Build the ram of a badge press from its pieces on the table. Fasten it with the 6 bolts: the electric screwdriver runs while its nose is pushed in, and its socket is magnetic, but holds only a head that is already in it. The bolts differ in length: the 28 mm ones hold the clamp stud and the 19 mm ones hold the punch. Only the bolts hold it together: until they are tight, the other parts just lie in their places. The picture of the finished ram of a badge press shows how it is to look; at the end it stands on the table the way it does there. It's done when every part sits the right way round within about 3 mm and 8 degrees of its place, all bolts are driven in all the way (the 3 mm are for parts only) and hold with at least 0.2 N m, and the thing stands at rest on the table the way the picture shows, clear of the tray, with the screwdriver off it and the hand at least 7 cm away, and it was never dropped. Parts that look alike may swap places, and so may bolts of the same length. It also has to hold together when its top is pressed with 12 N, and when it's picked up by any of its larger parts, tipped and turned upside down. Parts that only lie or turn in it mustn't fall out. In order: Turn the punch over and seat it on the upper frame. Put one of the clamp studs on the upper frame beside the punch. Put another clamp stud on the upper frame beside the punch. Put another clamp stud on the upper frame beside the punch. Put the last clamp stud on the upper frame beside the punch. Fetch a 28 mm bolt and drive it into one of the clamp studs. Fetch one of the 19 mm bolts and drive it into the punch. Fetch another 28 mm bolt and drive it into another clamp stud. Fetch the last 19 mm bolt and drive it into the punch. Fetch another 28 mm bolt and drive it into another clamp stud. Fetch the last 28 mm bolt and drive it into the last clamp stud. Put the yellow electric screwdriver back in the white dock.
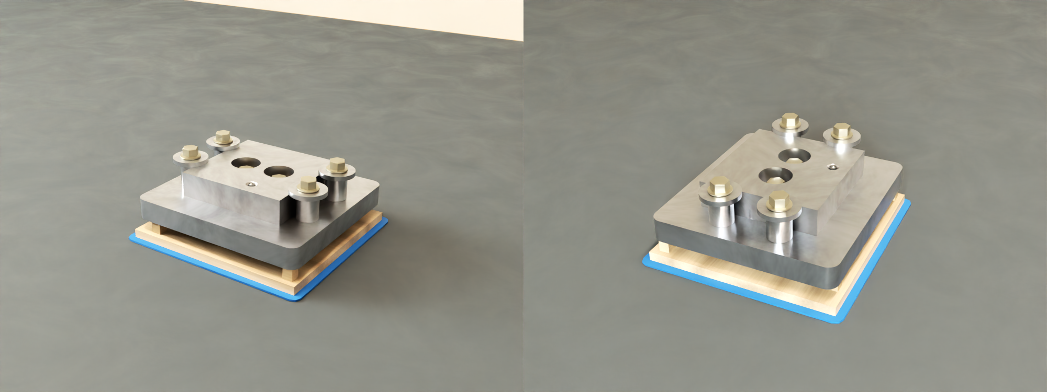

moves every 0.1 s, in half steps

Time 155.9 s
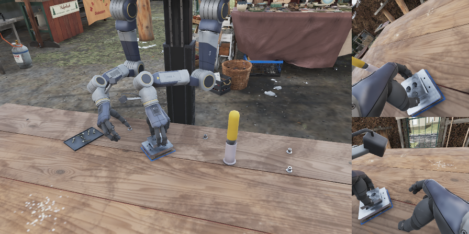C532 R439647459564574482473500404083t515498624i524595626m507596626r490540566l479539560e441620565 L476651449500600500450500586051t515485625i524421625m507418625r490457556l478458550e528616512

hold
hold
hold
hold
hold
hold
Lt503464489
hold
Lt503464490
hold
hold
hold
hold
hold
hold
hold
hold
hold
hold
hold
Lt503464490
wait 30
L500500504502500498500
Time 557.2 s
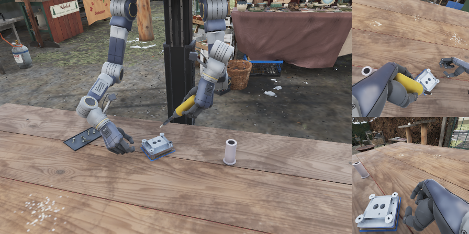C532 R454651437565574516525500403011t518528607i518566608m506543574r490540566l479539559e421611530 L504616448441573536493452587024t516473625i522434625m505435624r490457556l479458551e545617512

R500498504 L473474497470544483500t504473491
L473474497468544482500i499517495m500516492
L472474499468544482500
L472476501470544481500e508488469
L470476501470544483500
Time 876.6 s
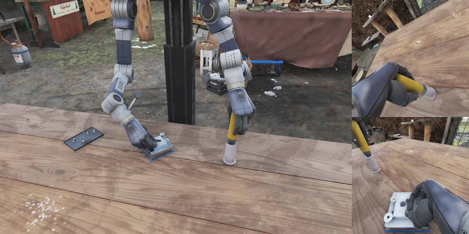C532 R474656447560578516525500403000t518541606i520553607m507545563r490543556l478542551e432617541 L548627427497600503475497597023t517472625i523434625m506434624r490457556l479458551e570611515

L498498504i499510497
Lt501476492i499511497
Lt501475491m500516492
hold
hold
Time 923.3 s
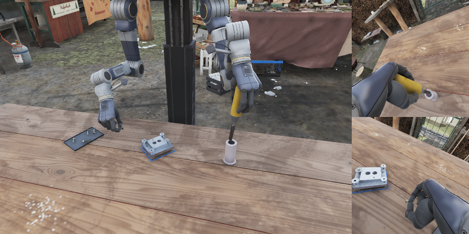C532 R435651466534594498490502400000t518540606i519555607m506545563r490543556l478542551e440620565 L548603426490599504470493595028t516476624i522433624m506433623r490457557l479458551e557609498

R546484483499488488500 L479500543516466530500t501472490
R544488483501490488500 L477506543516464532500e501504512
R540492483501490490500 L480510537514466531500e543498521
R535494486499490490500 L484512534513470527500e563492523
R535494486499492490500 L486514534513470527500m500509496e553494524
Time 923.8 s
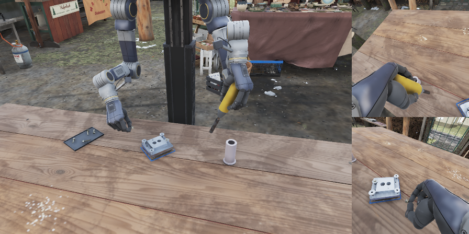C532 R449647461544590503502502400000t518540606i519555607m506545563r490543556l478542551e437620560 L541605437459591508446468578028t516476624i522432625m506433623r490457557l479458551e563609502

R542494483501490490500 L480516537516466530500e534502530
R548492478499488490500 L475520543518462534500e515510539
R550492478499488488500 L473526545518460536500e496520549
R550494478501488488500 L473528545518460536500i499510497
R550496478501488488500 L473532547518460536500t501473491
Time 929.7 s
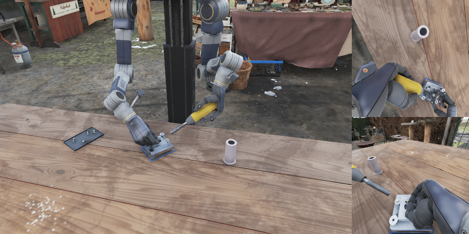C532 R477654448560578515525500403000t518540606i519555607m506545563r490543556l478542551e432617542 L520630459413545480452413514028t515475624i522432624m506432623r490457557l479458551e536620541

R498502502 L496500500498498502500t501474492
R494504501 L492504501
R490506499 L488508499498500502500
R490508499 L484512498498500504500
R490508499502500500500 L482512498
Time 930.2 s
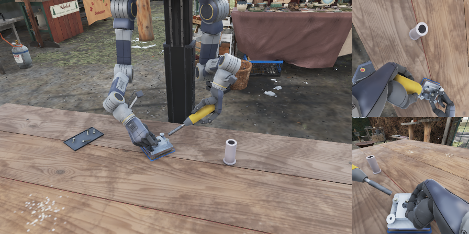C532 R475655448561578515525500403000t518540606i519555607m506545563r490543556l478542551e431617542 L517632458412542479454412515028t515475624i522432624m506432623r490457557l479458551e534619543

R492506499 L482510500498498504500
R494502499 L482510500498498504500
R496504500t500504498 L484508498498498504500
Ri501494497 L486506498
L492504499
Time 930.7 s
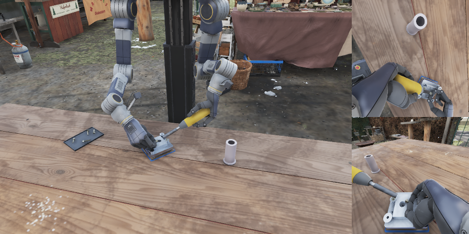C532 R474656447561578516525500403000t519539606i519554606m506545563r490543556l478542551e431617541 L512635457411539477457411515028t515475624i522432624m506432623r490457557l479458551e532619545

L496502500
hold
hold
hold
hold
hold
hold
hold
hold
Rt499505498
hold
hold
hold
hold
hold
hold
hold
hold
hold
hold
Rt498505498
hold
hold
hold
hold
hold
hold
Li499512497
hold
hold
hold
hold
hold
hold
hold
Li499512496
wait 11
Rt498505497
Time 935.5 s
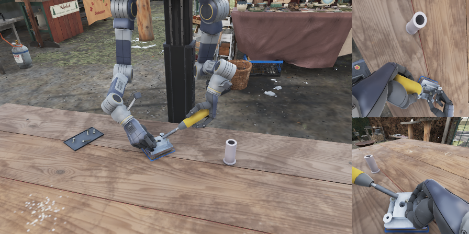C532 R474656447561578516525500403000t519539606i519554607m506545563r490543556l478542551e431617541 L512635457411539477457411515028t515475624i523432624m506432623r490457557l479458551e532619545

hold
hold
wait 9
Rt497505498
hold
hold
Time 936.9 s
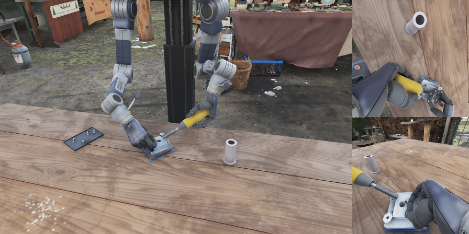C532 R474656447561578516525500403000t518539606i519554607m506545563r490543556l478542551e431617541 L512635457411539477457411515028t515475624i523432624m506432623r490457557l479458551e532619545

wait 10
Lt501475492
L498498502
L494500501
L492502499
L490502497
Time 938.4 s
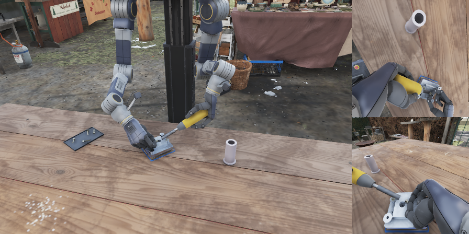C532 R474656447561578516525501403000t518539606i519554607m506545563r490543556l478542551e431617541 L511636457411539477457411515028t515475624i523432624m506432623r490457557l479458551e532619545

L488502497
L488502497
L488502497
R498502502 L490502497
L492502499
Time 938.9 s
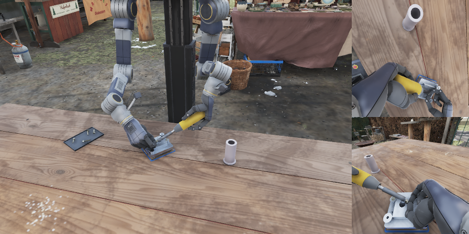C532 R474656447561578516525501403000t518539606i519554607m506545563r490543556l478542551e431617541 L507637455411539477457411515028t515475624i523432624m506432623r490457557l479458551e533619545

Rt498505497 L492502501
L494502501
L492502501
hold
Lt502474492
L490498503
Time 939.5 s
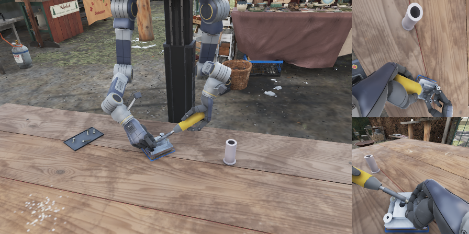C532 R474656447561578516525501403000t518539606i519554607m506545563r490543556l478542551e431617541 L507638455411539477457411515028t515475624i523432624m506432623r490457556l479458551e533619545

hold
L490500501
hold
L490502501
hold
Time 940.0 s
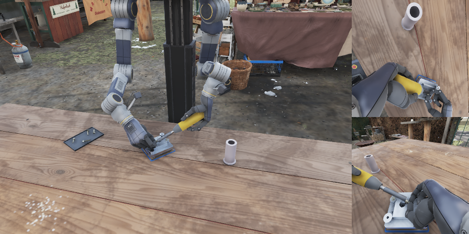C532 R474656447561578516525501403000t518539606i519554607m506545563r490543556l478542551e431617541 L507638455411539477457411515028t515476624i523432624m506432623r490457556l479458551e533619545

hold
L490502501
L488502501
hold
L488500503500502500500
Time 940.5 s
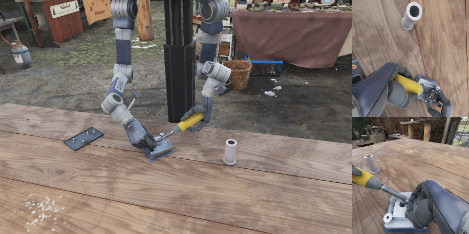C532 R474656447561578516525501403000t518539606i519554607m506545563r490543556l478542551e431617541 L507638455411539477457411515028t515476624i523433624m506432623r490457556l479458551e533619545

hold
hold
hold
hold
hold
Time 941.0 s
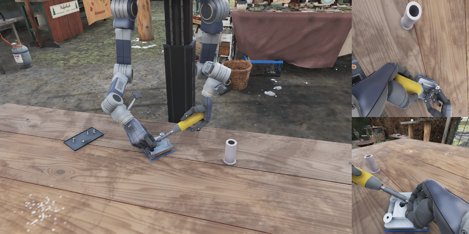C532 R474656447561578516525501403000t518539606i519554607m506545563r490543556l478542551e431617541 L506638455411539477457411516028t515476624i523433624m506432623r490457556l479458551e533619545

hold
hold
hold
hold
hold
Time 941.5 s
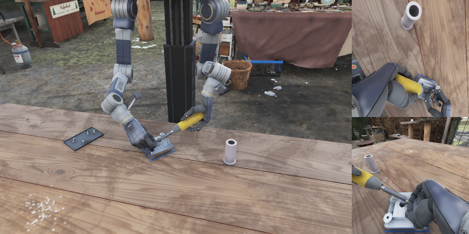C532 R474656447561578516525501403000t518539606i519554607m506545563r490543556l478542551e431617541 L506638455411539477457411516028t515476624i523433624m506432623r490457556l479458551e533619545

hold
hold
hold
hold
hold
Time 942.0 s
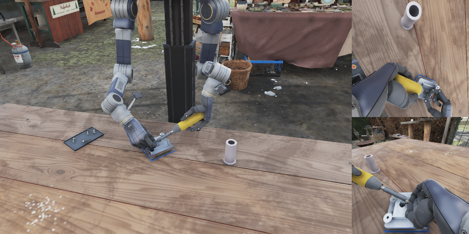C532 R474656447561578516525501403000t518539606i519554607m506545563r490543556l478542551e431617541 L506638455411539477457411516028t515476624i523433624m506432623r490457556l479458551e533619545

hold
hold
hold
hold
hold
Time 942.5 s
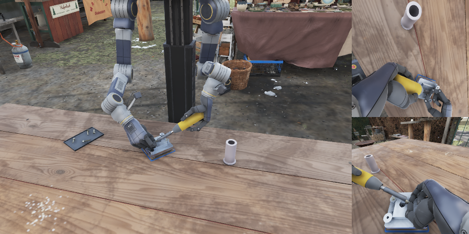C532 R474656447561578516525501403000t518539606i519554607m506545563r490543556l478542551e431617541 L506638455411539477457411516028t515476624i523433624m506432623r490457556l479458551e533619545

hold
hold
hold
hold
hold
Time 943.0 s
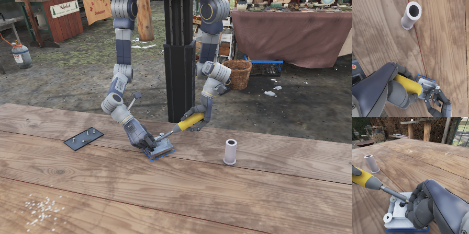C532 R474656447561578516525501403000t518539606i519554607m506545563r490543556l478542551e431617541 L506638455411539477457411516028t515476624i523433624m506432623r490457556l479458551e533619545

Rt498505498
L488504503
hold
L489504505
R498504502 L488502503
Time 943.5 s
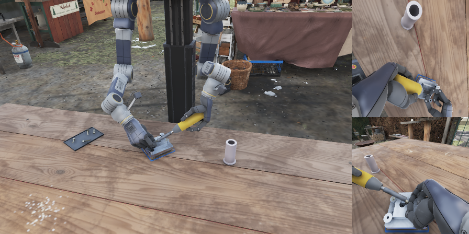C532 R474656447561578516525501403000t518539606i519554607m506545563r490543556l478542551e431617541 L506638455411539477457411516028t515476624i523433624m506432623r490457556l479458551e533619545

L488502501
L490504501
hold
L490504503
L489502505
